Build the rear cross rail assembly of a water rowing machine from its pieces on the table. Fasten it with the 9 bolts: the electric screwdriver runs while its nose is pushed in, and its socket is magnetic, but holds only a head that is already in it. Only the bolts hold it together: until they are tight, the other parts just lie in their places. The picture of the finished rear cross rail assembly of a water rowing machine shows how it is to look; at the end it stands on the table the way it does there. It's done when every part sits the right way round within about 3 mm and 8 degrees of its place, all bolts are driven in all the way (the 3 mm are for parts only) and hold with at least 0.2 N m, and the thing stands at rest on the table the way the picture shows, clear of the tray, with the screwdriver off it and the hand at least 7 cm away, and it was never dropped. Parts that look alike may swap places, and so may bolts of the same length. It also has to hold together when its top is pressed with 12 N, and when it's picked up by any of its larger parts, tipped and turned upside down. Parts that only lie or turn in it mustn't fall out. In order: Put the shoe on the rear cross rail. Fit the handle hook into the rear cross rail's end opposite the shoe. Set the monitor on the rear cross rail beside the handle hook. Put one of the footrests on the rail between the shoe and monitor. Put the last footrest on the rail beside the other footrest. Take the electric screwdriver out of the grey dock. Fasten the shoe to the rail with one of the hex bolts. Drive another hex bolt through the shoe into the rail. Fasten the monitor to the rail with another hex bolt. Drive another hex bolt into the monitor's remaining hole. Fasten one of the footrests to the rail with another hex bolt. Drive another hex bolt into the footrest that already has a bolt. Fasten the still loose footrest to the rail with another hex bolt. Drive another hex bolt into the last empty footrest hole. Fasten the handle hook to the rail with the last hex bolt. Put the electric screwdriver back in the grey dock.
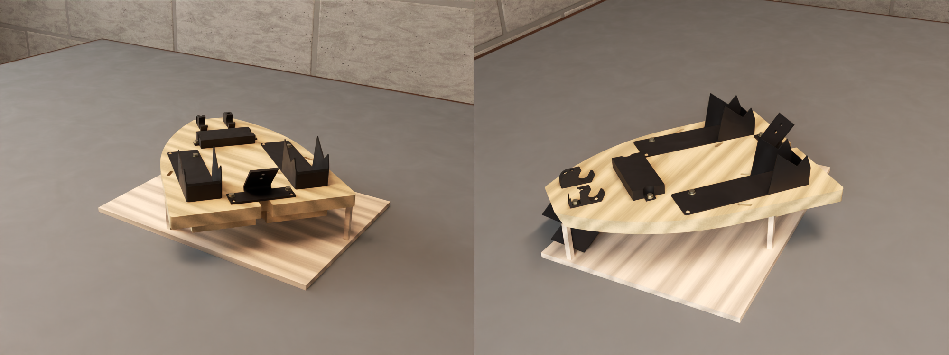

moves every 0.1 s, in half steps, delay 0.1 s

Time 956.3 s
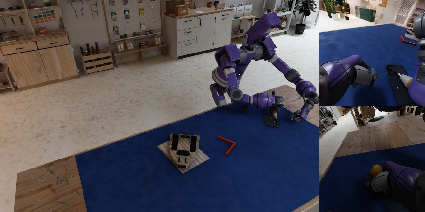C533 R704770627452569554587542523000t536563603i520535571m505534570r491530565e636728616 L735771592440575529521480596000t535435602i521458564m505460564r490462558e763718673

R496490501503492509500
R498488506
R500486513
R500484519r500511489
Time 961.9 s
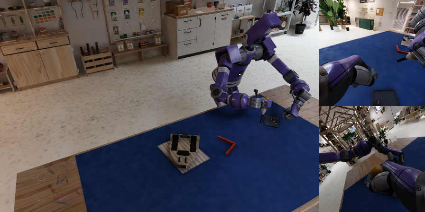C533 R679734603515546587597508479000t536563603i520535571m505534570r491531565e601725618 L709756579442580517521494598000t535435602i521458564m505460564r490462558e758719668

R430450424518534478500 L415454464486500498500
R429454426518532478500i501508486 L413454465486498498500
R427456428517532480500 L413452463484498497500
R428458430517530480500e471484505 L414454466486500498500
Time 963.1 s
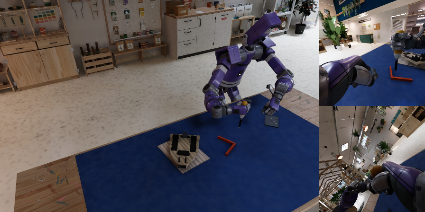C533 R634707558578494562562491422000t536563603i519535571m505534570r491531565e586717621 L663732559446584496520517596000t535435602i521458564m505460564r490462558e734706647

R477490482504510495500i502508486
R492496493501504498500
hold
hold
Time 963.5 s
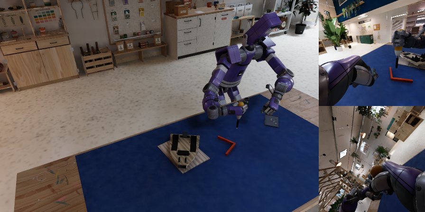C533 R630705554581489557556491418000t536563603i520535571m505534570r491531565e586715619 L662732559447584495520518596000t535435602i521458564m505460564r490462558e734705647

R502498501499500502500
hold
hold
hold
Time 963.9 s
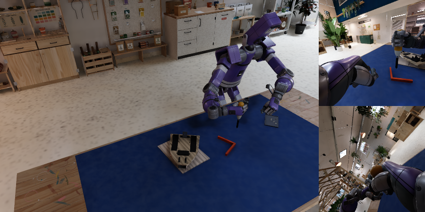C533 R630705554581489557557492418000t536563603i520535571m505534570r491531565e586715619 L662732559447584495520518596000t535435602i521458564m505460564r490462558e734705647

R500498500499500502500 B500498500
B500495500
Rr498511490 B500491500
B500487500
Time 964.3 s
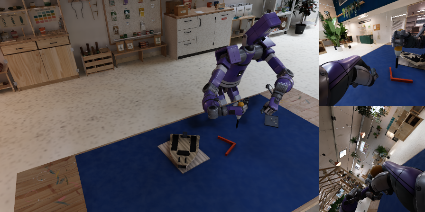C533 R629705553581489557557492418000t536563603i520535571m505534570r491531565e584715619 L661732558447584495520518596000t535435602i521458564m505460564r490462558e732705646

B500484500
Rr499511490 B500481500
B500478500
B500475500
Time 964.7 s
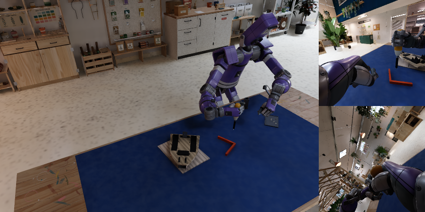C533 R623705550581489557557492418000t536563603i520535571m505534570r491531565e579715616 L655732555447584495520518596000t535435602i521458564m505460564r490462558e727705644

B500472500
B500470500
B500467500
B500465500
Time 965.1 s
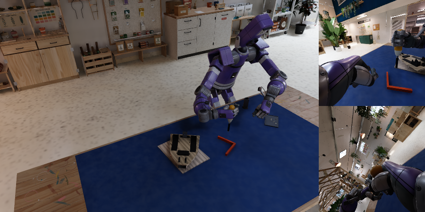C533 R612705545581489557557492418000t536563603i520535571m505534570r491531565e569715611 L645732550447584495520518596000t535435602i521458564m505460564r490462558e717705639

B500463500
B500462500
Rm501509488 B500460500
B500460500
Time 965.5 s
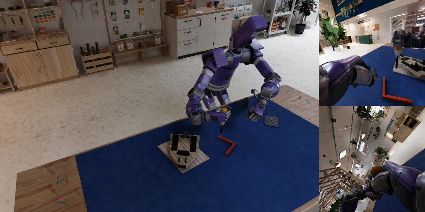C533 R598705538581489557557492418000t536563603i520535571m505534570r491531565e556715605 L631732543447584495520518596000t535435602i521458564m505460564r490462558e703705632

Rr500511490 B500460500
Rm500509488 B500459500
B500459500
B500459500
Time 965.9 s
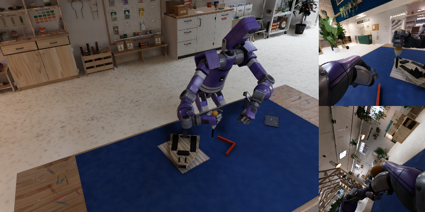C533 R583705531581489557557492418000t536563603i520535571m506534570r491531565e541715597 L615732535447584495520518596000t535435602i521458564m505460564r490462558e688705625

Rr499511490 B501461500
B501461500
B500463500
B500464500
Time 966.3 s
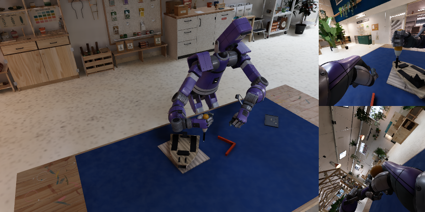C533 R569705523581489557557492418000t536563603i520535571m506534570r491531565e526715590 L601732528447584495520518596000t535435602i521458564m505460564r490462558e674705617

B500466500
B500468500
R500500500 B500471500
B500473500
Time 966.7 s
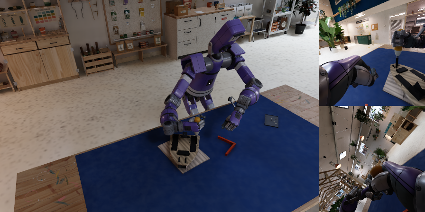C533 R556705517581489557557492418000t536563603i520535571m506534570r491531565e513715583 L588732522447585495520518596000t535435602i521458564m505460564r490462558e661705611

B500476500
Rr498511490 B500480500
B500483500
B500486500
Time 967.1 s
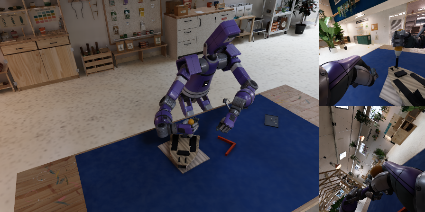C533 R547705513581489557557492418000t536563603i520535571m506534570r491531565e504715579 L580732517447585495520518596000t535435602i521458564m505460564r490462558e652705606

B500489500
L500500500 B500493500
Rm500509488
Rr499511490
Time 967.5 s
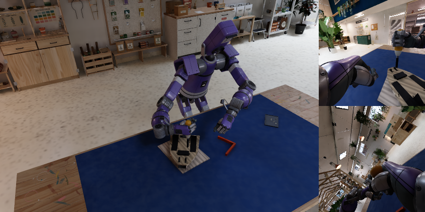C533 R543705511581489557557492418000t536563603i520535571m506534570r491531565e499715577 L576732516447585495520518596000t535435602i521458564m505460564r490462558e647705604

hold
hold
hold
hold
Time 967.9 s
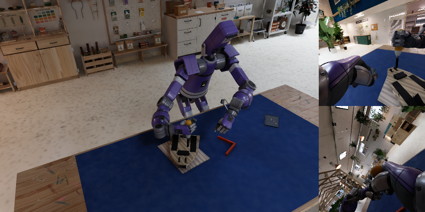C533 R544705511581489557557492418000t536563603i520535571m505534570r491531565e499715577 L576732516447584495520518596000t535435602i521458564m505460564r490462558e647705604

hold
hold
hold
Rr500511490
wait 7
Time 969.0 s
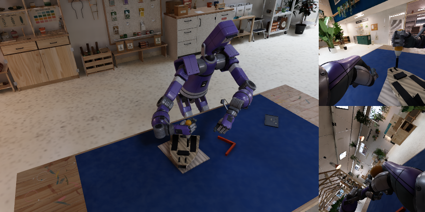C533 R544705511581489557557492418000t536563603i520535571m505534570r491531565e499715577 L576732516447584495520518596000t535435602i521458564m505460564r490462558e647705604

hold
Rr499511491
hold
R506502502
R513506506
R516514508r498511490
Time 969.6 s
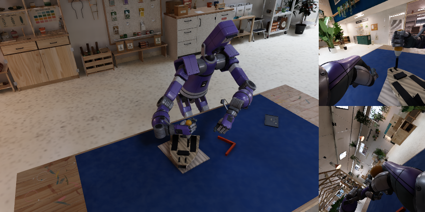C533 R544705512581489557557492418000t536563603i520535571m505535570r491531565e499716577 L576732516447584495520518596000t535435602i521458564m505460564r490462558e647705604

R515522507499500502500
R511530506
R505536504
R501538503r499511490
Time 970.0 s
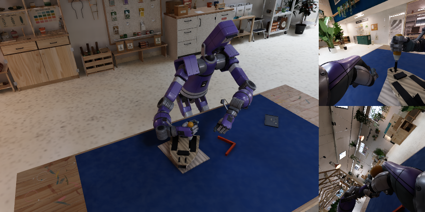C533 R547710513581489557557492418000t536563603i520535571m505535570r491531565e500718578 L576732516447584495520518596000t535435602i521458564m505460564r490462558e647705604

R501534503
R502524501
R500518500
R500510500
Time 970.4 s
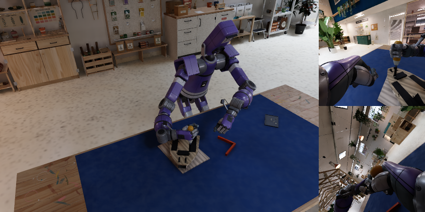C533 R547717513581489557557492418000t536563603i520535571m505534570r491531565e502720578 L576732516447584495520518596000t535435602i521458564m505460564r490462558e647705604

R500504500
Rm500509487
hold
Rr500511490
R500498500497500501500
hold
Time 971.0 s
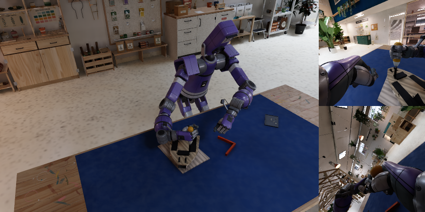C533 R547718513581489557557492418000t536563603i520535571m505534570r491531565e503720578 L576732516447584495520518596000t535435602i521458564m505460564r490462558e647705604

hold
hold
hold
Rr499511490
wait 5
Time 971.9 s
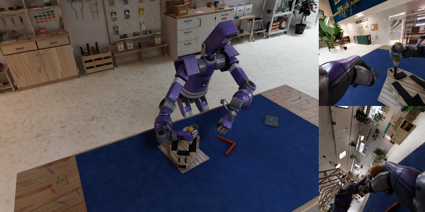C533 R547718513581490557557492418000t536563603i520535571m505534570r491531565e503720578 L576732516447584495520518596000t535435602i521458564m505460564r490462558e647705604

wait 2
R498500499499500502500
R498502499r498511490
R498506499
R498508499
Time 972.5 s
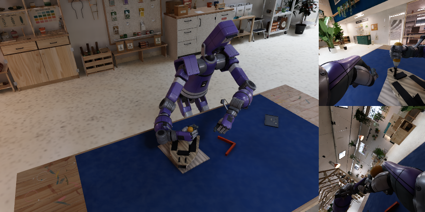C533 R547718513581490557557492418000t536563603i520535571m505534570r491531565e503720577 L576732516447584495520518596000t535435602i521458564m505460564r490462558e647705604

R497510501
R499510502
R500498500
hold
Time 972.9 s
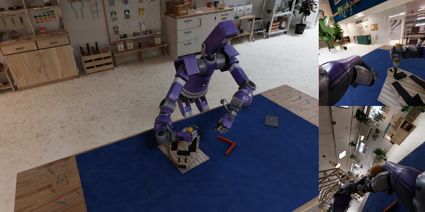C533 R547720513581490557557491418000t536563603i520535571m505534570r491531565e503720577 L576732516447584495520518596000t535435602i521458564m505460564r490462558e647705604

hold
Rr499511489
hold
hold
Rr500511490
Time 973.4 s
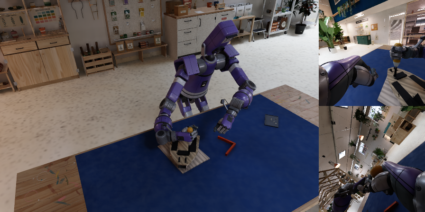C533 R547719513581490557557492418000t536563603i520535571m505534570r491531565e503720577 L576732516447584495520518596000t535435602i521458564m505460564r490462558e647705604

hold
hold
hold
hold
Rr499511490
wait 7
R502500501
hold
hold
R501500503
R501502503
R502502501r498511491
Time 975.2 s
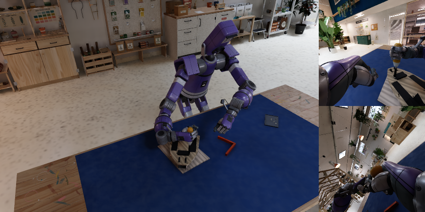C533 R547719513581490557557492418000t536563603i520535571m505534570r491531565e503720577 L576732516447584495520518596000t535435602i521458564m505460564r490462558e647705604

R503500499
R504500499
R504500501
Rr499511490
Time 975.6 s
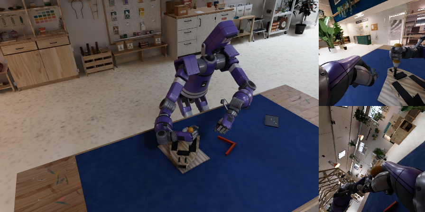C533 R547720513581490557557492418000t536563603i520535571m505534570r491531565e503720577 L576732516447584495520518596000t535435602i521458564m505460564r490462558e647705604

hold
R500498500
R498500499i501508485
hold
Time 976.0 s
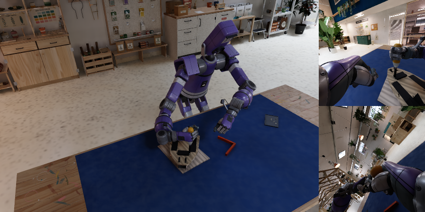C533 R547720513581490557557492418000t536563603i520535571m505534570r491531565e503720578 L576732516447584495520518596000t535435602i521458564m505460564r490462558e647705604

hold
R500500500
Rm501509487
Rr500511490
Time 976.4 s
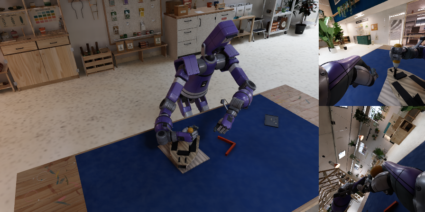C533 R547720513581490557557492418000t536563603i519535571m505534570r491531565e504720577 L576732516447584495520518596000t535435602i521458564m505460564r490462558e647705604

hold
Ri502508486
hold
Re535522497
Rm500509487
R502502501
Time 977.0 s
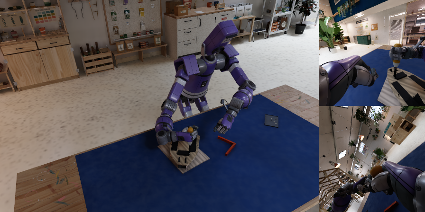C533 R547720513581490557556492418000t536563603i520535571m506534570r491531565e506722577 L576732516447585495520518596000t535435602i521458564m505460564r490462558e647705604

R499500502
R501502504
Rr499511490
R499502502
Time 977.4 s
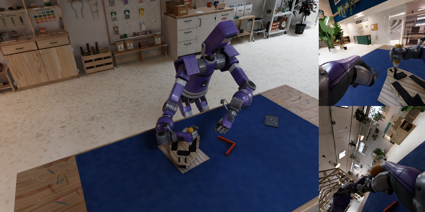C533 R547720513581490557557492418000t536563603i520535571m506534570r491531565e508723577 L576732516447585495520518596000t535435602i521458564m505460564r490462558e647705604

hold
R498500499
Rr498511491
R499500497
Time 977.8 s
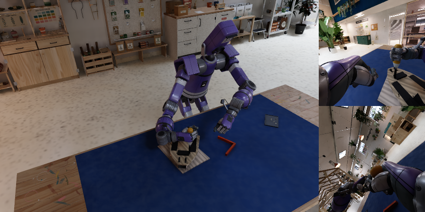C533 R547721513581490557557492418000t536563603i520535571m506534570r491531565e508723577 L576732516447584495520518596000t535435602i521458564m505460564r490462558e647705604

R501502498
R501500496
R503500499m500509487r499511490
R503500499
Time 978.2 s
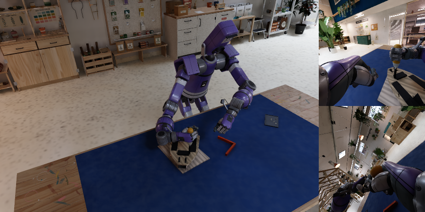C533 R547721513581490557557492418000t536563603i520535571m506534570r491531565e508723577 L576732516447584495520518596000t535435602i521458564m505460564r490462558e647705604

hold
R502498501
hold
R501500503
hold
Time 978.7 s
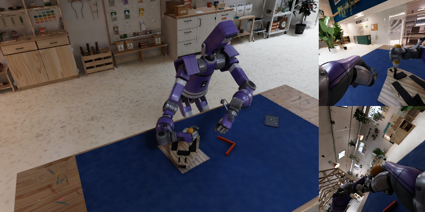C533 R547721513582490557557492418000t536563603i520535571m506534570r491531565e508723577 L576732516447584495520518596000t535435602i521458564m505460564r490462558e647705604

R499498502
hold
R498500499
R500500500
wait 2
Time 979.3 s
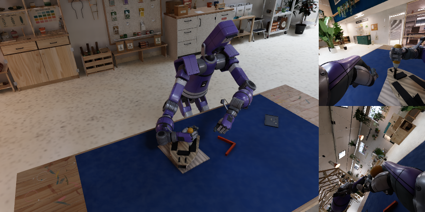C533 R547721513581490557557492418000t536563603i520535571m506534570r491531565e508723577 L576732516447584495520518596000t535435602i521458564m505460564r490462558e647705604

Rr500511490
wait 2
R500504500
R500506500
Rm499509488
R500506500
R500508500r499511490
hold
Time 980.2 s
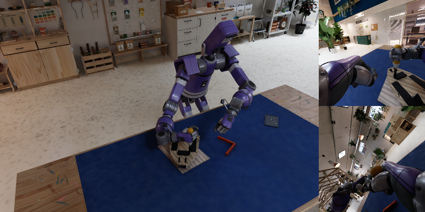C533 R547721513581491557557492418000t536563603i520535571m505534570r491531565e508723577 L576732516447584495520518596000t535435602i521458564m505460564r490462558e647705604

hold
hold
R500508500m500509487r498511490
hold
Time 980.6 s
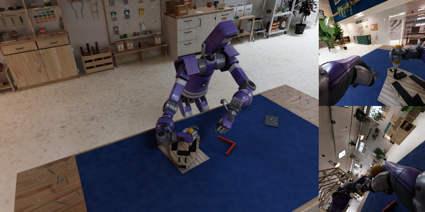C533 R547721513581491557557492418000t536563603i520535571m505534570r491531565e508723577 L576732516447584495520518596000t535435602i521458564m505460564r490462558e647705604

hold
hold
hold
R499508497
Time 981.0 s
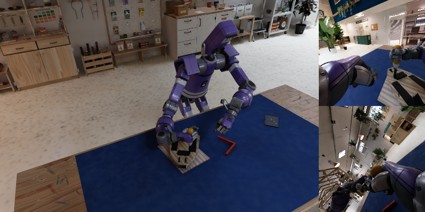C533 R547721513581491557557492418000t536563603i520535571m505534570r491531565e508723577 L576732516447584495520518596000t535435602i521458564m505460564r490462558e647705604

Rr499511491
Rm501509487
hold
R500508500
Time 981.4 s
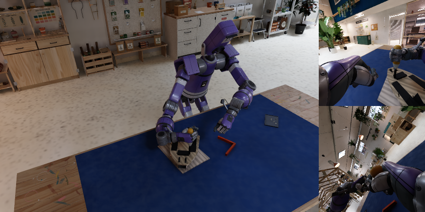C533 R547722513582491557557492418000t536563603i520535571m506534570r491531565e508723576 L576732516447584495520518596000t535435602i521458564m505460564r490462558e647705604

hold
hold
hold
Rm500509487r499511490
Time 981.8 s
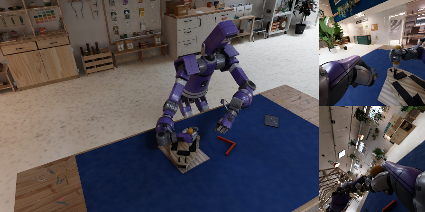C533 R547722513582491557557492418000t536563603i520535571m506534570r491531565e508723577 L576732516447584495520518596000t535435602i521458564m505460564r490462558e647705604

hold
hold
hold
hold
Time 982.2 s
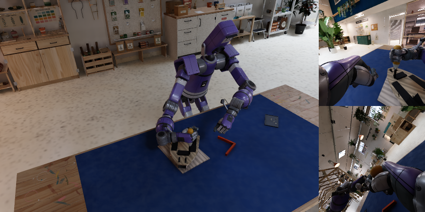C533 R547722513582491557557492418000t536563603i520535571m506534570r491531565e508723577 L576732516447584495520518596000t535435602i521458564m505460564r490462558e647705604

Rm499509487
hold
R500508500
hold
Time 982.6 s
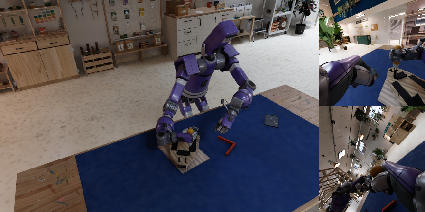C533 R547722513582491557557492418000t536563603i520535571m505534570r491531565e508723577 L576732516447584495520518596000t535435602i521458564m505460564r490462558e647705604

hold
hold
Rm500509487
R501508498
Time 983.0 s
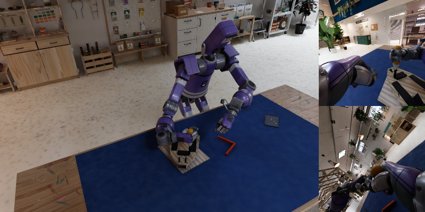C533 R547722513582492557557492418000t536563603i520535571m505534570r491531565e508723577 L576732516447584495520518596000t535435602i521458564m505460564r490462558e647705604

hold
hold
hold
hold
